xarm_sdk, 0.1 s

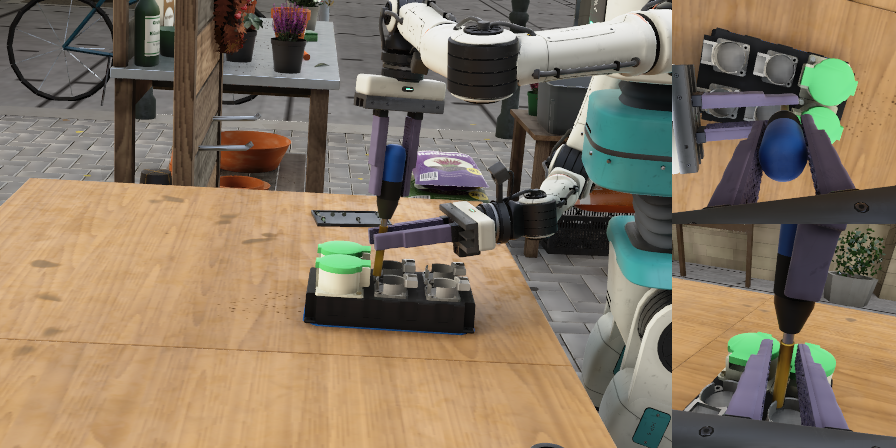R 447 143 873, 93 34 -13, 34 -94 -3, 24. L 438 137 954, 4 9 -99, 88 47 8, 36. Base. Camera 337 1789 1363, 10 -96 -27, -99 -12 6
right.set_servo_cartesian([447.4, 143.2, 873.5, -169.0, -82.4, 9.0])
right.set_gripper_position(161)
left.set_servo_cartesian([438.0, 137.3, 954.2, 175.6, -3.8, 118.1])
left.set_gripper_position(238)
base.move(0.0, 0.0, 0.0)

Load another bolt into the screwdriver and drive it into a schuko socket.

right.set_servo_cartesian([447.3, 143.5, 873.3, -169.4, -82.4, 9.5])
right.set_gripper_position(2)
left.set_servo_cartesian([437.1, 138.3, 953.2, 175.7, -4.5, 118.2])
left.set_gripper_position(174)
base.move(-0.1, -0.1, 0.0)
